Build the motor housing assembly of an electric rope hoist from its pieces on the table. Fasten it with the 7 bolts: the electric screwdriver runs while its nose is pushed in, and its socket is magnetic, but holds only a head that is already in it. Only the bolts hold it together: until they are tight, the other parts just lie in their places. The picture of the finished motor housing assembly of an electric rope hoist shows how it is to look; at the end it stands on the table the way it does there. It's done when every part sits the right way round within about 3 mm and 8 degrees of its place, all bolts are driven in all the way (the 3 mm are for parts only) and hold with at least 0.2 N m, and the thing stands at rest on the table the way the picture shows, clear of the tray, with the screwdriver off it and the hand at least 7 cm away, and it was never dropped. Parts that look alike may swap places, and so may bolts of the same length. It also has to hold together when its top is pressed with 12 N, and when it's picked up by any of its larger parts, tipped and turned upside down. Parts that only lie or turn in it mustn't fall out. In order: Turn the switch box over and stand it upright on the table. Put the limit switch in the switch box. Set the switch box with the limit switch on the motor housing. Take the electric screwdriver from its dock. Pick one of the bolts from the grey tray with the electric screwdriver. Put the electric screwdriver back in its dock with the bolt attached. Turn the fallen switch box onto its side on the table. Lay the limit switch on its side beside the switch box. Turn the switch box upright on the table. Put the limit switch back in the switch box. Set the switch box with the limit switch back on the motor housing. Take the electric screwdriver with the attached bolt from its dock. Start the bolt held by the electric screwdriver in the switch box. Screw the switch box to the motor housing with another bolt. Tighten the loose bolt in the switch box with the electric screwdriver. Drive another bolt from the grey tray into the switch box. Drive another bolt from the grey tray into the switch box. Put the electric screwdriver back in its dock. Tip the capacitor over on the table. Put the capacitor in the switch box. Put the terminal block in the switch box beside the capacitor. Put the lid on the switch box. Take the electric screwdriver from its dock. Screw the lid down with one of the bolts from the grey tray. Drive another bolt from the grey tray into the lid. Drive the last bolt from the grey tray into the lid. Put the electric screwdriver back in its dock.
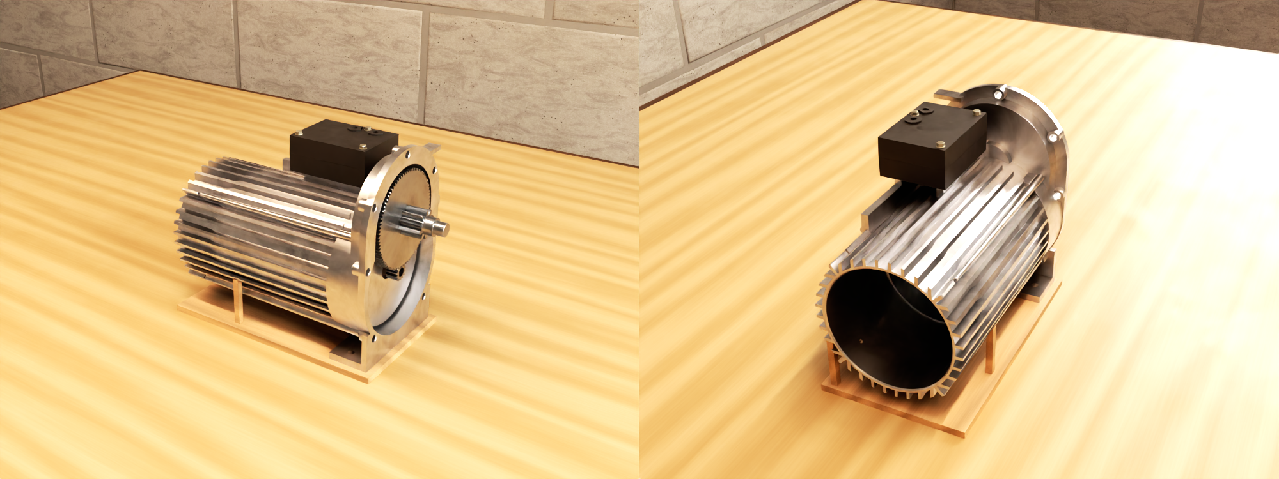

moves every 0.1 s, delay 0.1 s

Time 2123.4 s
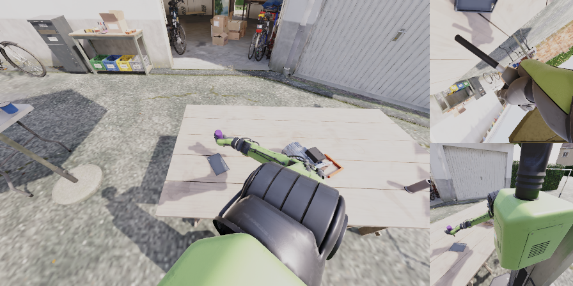C550 R506654403465490593416547474000t520561619i515565625m506540572r491535565e570610307 E452550

R508483497510490491500
R507483496510490492500
R506483496510490492500
R505484495509489492500
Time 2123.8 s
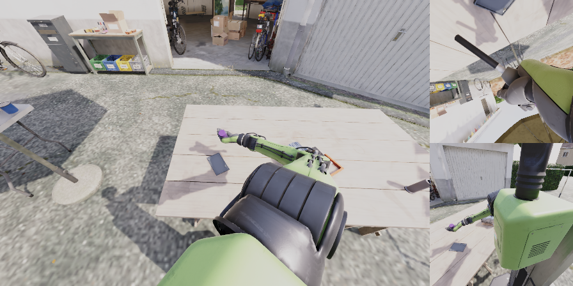C550 R509647402450481584427562471000t520561619i515565625m506540572r491535565e576602310 E452550

R503484494509489492500
R502484493509489492500
R501484492509488493500
R500485491509488493500
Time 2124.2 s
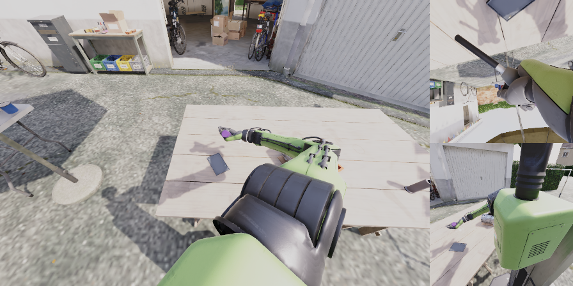C550 R510640399434477571441574469000t520561619i515565625m506540572r491535565e580593314 E452550

R499486491509488493500
R499486490508487493500
R499486489508487494500
R498487489508487494500
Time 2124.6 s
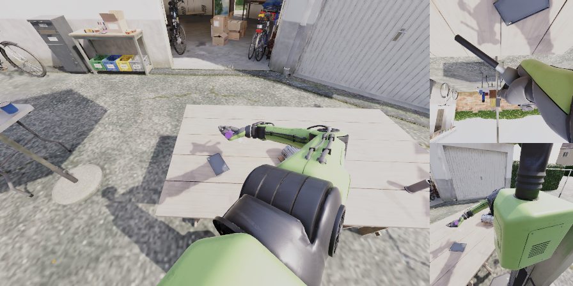C550 R509634394419475553455584470000t520561619i515565625m506540572r491535565e583584318 E452550

R498488488507486494500
R497488487507486494500
R496489486507485495500
R495490485506485495500
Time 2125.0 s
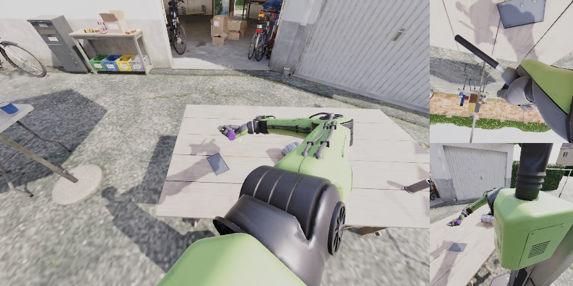C550 R507629388408477532468591472000t520561619i515565625m506540572r491535565e583575322 E452550

R495491485506485495500
R495491484506485495500
R495491483505484496500
R495492482504484496500
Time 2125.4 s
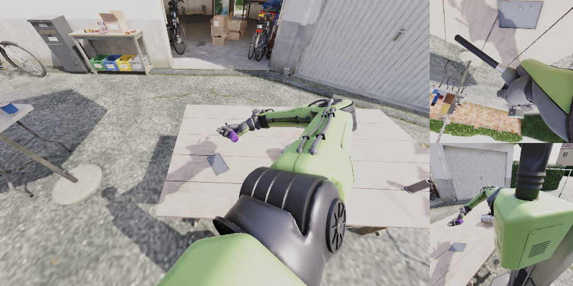C550 R505625380402482508480595475000t520561619i515565625m506540572r491535565e581566327 E452550

R494492481504484497500
R494492481504483497500
R495493481503483497500
R496494480502483498500
